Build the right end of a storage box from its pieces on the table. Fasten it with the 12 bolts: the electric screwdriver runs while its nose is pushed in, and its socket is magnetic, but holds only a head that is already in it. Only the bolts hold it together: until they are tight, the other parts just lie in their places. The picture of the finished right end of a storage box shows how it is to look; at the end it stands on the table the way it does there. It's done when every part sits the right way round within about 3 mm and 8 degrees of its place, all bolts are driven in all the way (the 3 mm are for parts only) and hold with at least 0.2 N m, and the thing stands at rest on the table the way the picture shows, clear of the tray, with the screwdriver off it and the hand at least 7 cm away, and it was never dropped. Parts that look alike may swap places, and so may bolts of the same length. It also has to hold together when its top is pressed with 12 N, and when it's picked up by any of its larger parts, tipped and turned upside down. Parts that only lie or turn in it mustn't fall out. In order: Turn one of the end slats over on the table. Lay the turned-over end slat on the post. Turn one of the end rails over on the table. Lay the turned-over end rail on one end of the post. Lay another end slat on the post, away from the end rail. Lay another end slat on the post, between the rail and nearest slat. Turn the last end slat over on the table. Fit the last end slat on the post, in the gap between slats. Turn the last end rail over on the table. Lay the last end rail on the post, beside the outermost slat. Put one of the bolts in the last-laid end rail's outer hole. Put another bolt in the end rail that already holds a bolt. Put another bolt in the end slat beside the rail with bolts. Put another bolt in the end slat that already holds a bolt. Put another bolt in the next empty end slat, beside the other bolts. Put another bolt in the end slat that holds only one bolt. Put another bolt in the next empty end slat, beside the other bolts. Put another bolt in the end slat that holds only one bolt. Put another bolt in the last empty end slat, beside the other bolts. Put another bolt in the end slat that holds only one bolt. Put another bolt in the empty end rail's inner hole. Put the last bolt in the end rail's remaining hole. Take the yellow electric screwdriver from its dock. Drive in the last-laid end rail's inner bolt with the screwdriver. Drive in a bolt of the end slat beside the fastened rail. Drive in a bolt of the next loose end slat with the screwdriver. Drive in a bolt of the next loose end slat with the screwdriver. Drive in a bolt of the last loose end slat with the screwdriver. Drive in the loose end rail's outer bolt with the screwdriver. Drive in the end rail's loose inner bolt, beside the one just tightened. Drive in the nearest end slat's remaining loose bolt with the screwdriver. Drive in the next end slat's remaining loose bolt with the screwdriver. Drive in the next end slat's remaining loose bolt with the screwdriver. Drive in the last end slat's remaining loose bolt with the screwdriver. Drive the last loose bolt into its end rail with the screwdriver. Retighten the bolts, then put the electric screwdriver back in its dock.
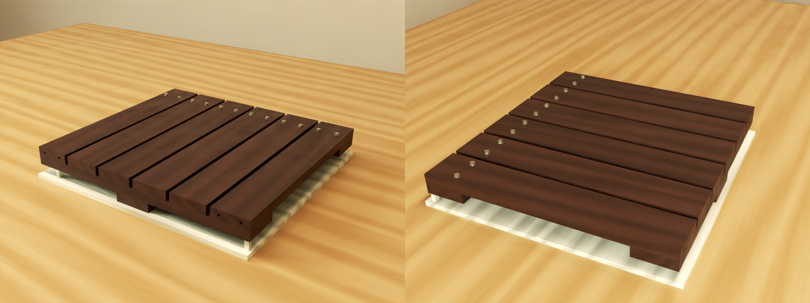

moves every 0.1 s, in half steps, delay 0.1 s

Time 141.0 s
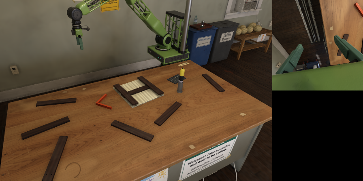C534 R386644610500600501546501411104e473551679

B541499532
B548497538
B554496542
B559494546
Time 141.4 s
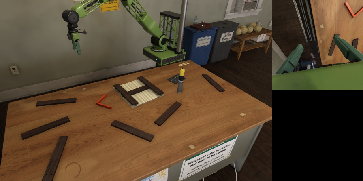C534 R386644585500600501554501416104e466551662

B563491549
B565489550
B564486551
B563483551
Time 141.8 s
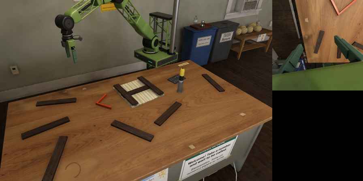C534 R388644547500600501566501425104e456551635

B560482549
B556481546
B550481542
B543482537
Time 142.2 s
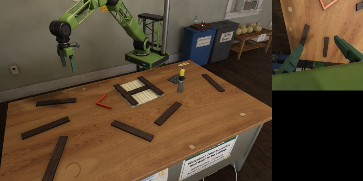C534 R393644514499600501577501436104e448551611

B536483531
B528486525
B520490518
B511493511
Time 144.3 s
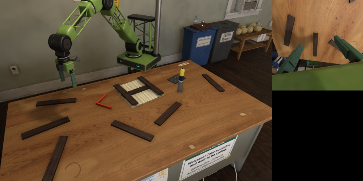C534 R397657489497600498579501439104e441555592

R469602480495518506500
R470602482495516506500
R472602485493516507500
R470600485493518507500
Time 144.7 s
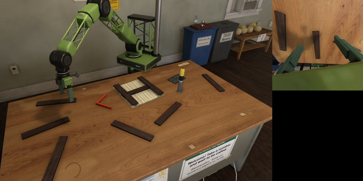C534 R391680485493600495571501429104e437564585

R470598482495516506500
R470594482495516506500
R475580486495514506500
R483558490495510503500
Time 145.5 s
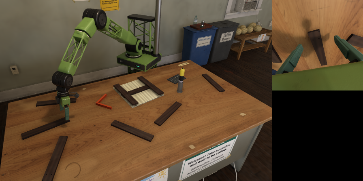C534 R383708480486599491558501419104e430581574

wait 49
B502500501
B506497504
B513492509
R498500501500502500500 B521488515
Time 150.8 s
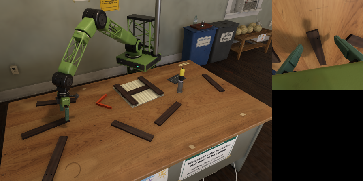C534 R383708478486599491559501419104e430581573

B528483521
B534479525
R499500498 B540475528
B544471532
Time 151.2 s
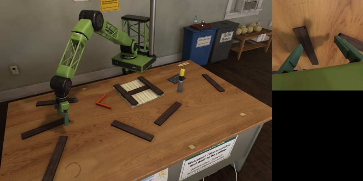C534 R385708465486599490563501423104e427581563

B548467536
B550463539
B552459540
B552456541
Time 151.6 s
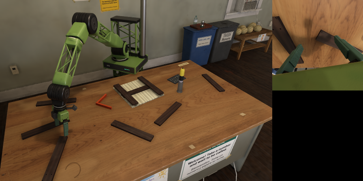C534 R390708444487599488572501430104e421581546

B552454542
B550453542
B547452541
B544453540
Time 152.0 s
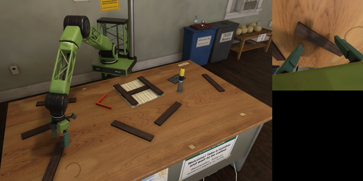C534 R396708423489599487580501440104e413581529

B540454538
B535457535
B531460531
B526464527
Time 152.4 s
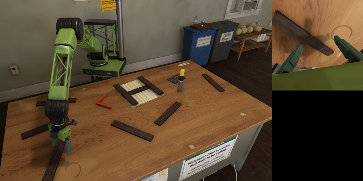C534 R403708409491599486586501449104e408581515

B521470523
B516476518
B511482514
B507489508
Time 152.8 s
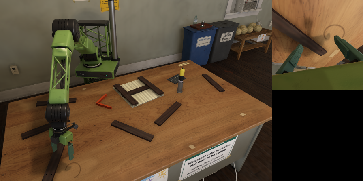C534 R406708403492599485589501455104e404581508

hold
hold
hold
hold
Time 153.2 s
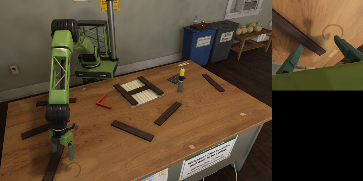C534 R407708402492599485590501456104e404581507

hold
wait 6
R500500503502498499500
R498500514503488498500
R494502526508476497497
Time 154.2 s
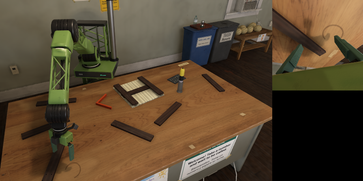C534 R407708403493599486591501458104e403581507

R488502542515462497500
R485506552519454496495
R482504557521450495500
R479506561522448497497
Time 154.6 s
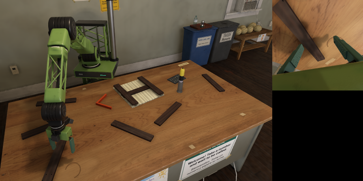C534 R404709412498600495599501486099e400578508

R478506562523448501500
R478504562522448504497
R478504559521446505500
R477502558522446507500
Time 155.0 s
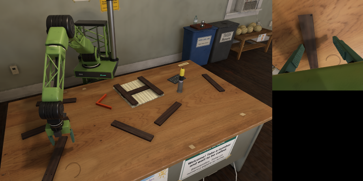C534 R399710426496599510596501527093e397576510

R477502561521448509500
R474502560519448513496
R471500560518448514500
R470502555516448516497
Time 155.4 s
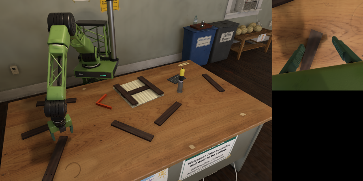C534 R393710438482596520578501563089e399573512

R469504554514446517500
R471504552514446520500
R473502551512448521500
R474502550508448521495
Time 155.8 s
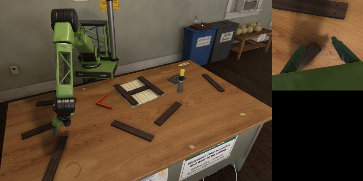C534 R387711450462591519546501589087e403569515

R474502550506446523500
R475500547505446521500
R474498543502448520500
R476500542501450522496
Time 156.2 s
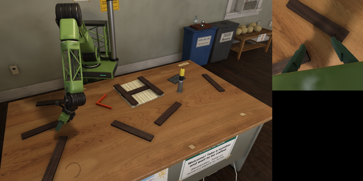C534 R381711461444583504507501600082e408563520

R479500537498454521500
R480498534497456520500
R480498531497458517500
R484500529496460515500
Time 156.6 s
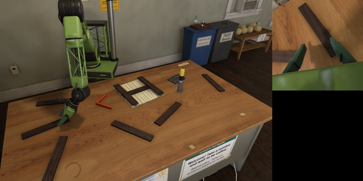C534 R376711469435573481472500596078e411559525

R485502528493462515496
R488516525492466513500
R491534521494472509500
R493540515496482505500
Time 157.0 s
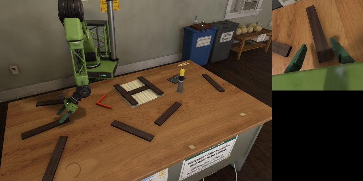C534 R374714474436566460447501585074e410558525

R497534507
R501520502
hold
hold
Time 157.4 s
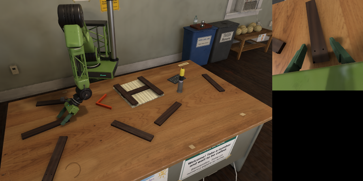C534 R373720476438564456443501582074e410564520

hold
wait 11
R500502500500500500482
R498502501
R497504502500500500483
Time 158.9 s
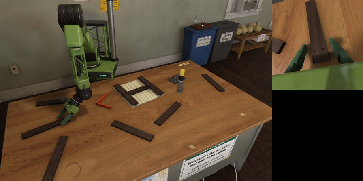C534 R373720476438564456443501582063e410565520

R498504501
R500504500
hold
R500500500500500500460
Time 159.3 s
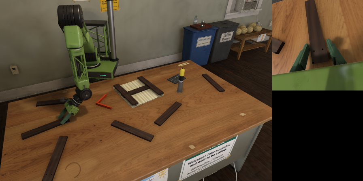C534 R373720476438564456443501582054e410565519

R500500500500500500460
R500500500500500500490
R500500500500500500490
R500494500502500499490
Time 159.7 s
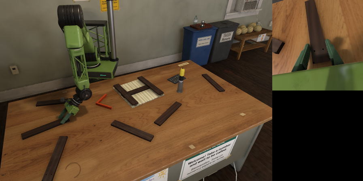C534 R373720476437564456443501582047e410565519

R500476497504500495500
R502456496507500490500
R502444499513500484500
R500442500515500480500
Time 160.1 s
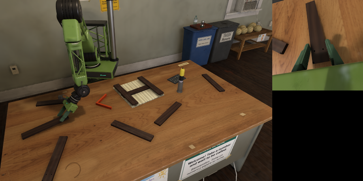C534 R373714476441570459443500582047e408559524

R498440501514500478500
R500442500514500478500
R499448498515500480500
R495456496513500481500
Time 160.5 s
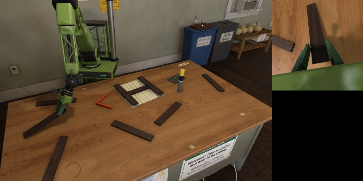C534 R373701476453582467443500582047e400544539

R497462495512500482500
R495464496511500485500
R497468495510500486500
R497468495510500486500
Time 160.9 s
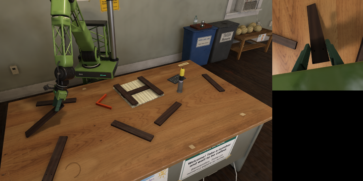C534 R372693475465590475443500582047e394537548

R493468497510500486500
R493470497510500486500
R493472497511500485500
R493468497512498482500
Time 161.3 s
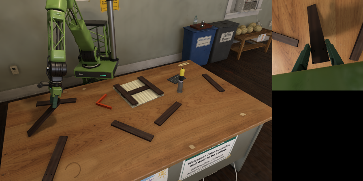C534 R371686474475595482443500582047e389533553

R492464496513498481500
R490462493515500480500
R489462491515500477500
R487460492516500474500
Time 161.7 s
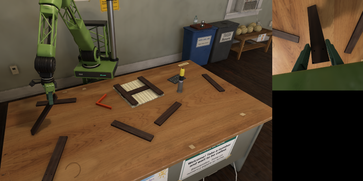C534 R369678473490599493443500582047e383531556

R486460490518500473500
R485462489519500472500
R483466490519500472500
R484468492520500473500
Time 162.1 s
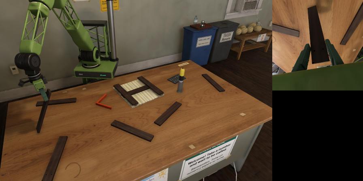C534 R366670471510599506443501582047e375532555

R485472489519500475500
R481476487518500473500
R479480488519500472500
R479486488519500472500
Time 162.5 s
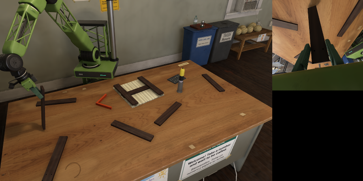C534 R362664468530593520443501582047e367538549

R482492488519500475500
R479498488519500475500
R484508487515500477500
R486518490513500481500
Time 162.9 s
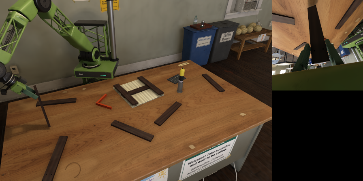C534 R358662466548582532443501582047e357547540

R495512496507500490500
hold
hold
hold
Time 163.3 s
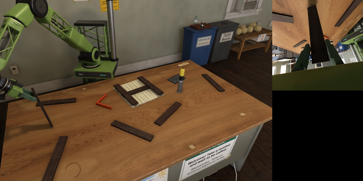C534 R357664465553577535443501582047e353553535

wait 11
R500500500502500499500
hold
hold
hold
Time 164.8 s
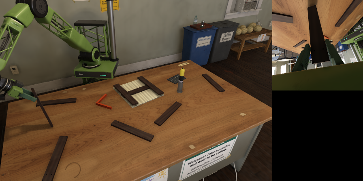C534 R357665465553577536444500583047e353553534

hold
R496502498496502505500
R492506496492506513500
R492508496490506514500
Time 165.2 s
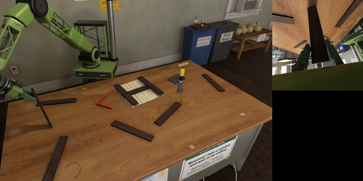C534 R356665464551579534445500583047e353553535

R495508496493504510500
R498508497496502505500
R500504500
R500504500
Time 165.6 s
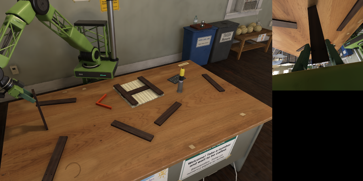C534 R355667464547584529447501585047e355550537

R500506500
R500500500
hold
hold
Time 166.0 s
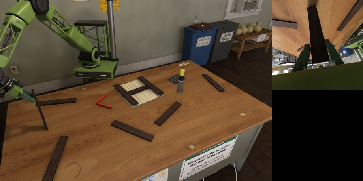C534 R355667464547583529447501585047e355550537

hold
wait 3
R500500500501500502523
hold
R500500500500500500500
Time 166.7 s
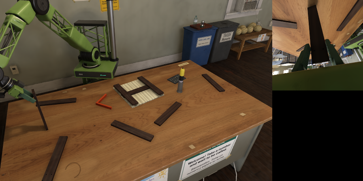C534 R355667464547584529447500585050e355550537

hold
R500500500498500501500
R500502500493500510500
R500504500488500521504
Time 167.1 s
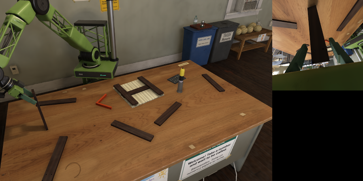C534 R355667464546584528447501585070e355550538

R501504502480498531500
R497508500475498537500
R497504502471500542500
R497506500471500545505
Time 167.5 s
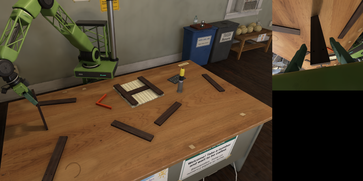C534 R355668464527595516446501584074e362542545

R498502497470498548500
R498500497471498545503
R499498498473500538500
R496498498478500535500
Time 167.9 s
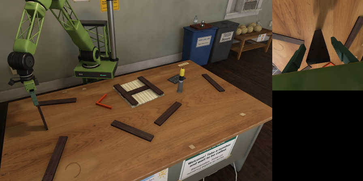C534 R354668463494600495445501583082e374533555

R498498497479498532500
R500498497481498528500
R500496500484500526500
R500496500484500526505
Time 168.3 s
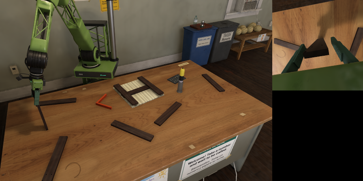C534 R354668463472594479444501583082e381529559

R498496501483500524500
R500496500485500523500
R500496500485500523500
R500496500485500523500
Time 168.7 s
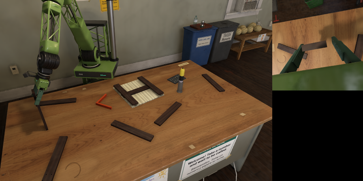C534 R354667463456584469444501583087e386528560

R500494500482500527500
R500492500482498530500
R503490500481498528503
R502490499483500524500
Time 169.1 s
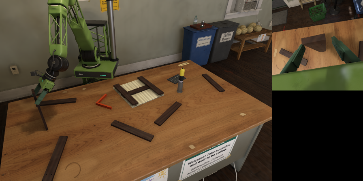C534 R354666463441569459443500582087e391529558

R503496498490500517500
R500498500496500508500
hold
hold
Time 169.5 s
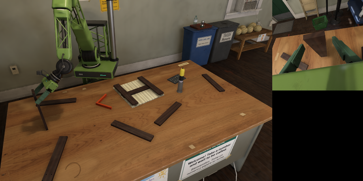C534 R355664463433558453443500582090e395531556

hold
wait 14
R500500500500500500464
R498500501
R496500501500500500460
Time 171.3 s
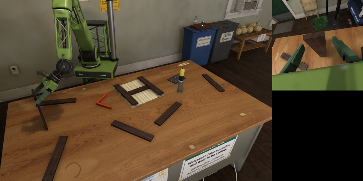C534 R355664463433557453443500582086e395531556

R497500500500500500460
R500500500500500500460
R500500500500500500490
R500498500500500500490
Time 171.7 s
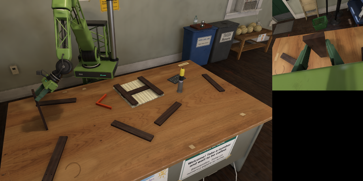C534 R354664463433557453443500582047e394531556

R496488498504500495490
R494478495508500487500
R487480492513500481500
R482492486517500476500
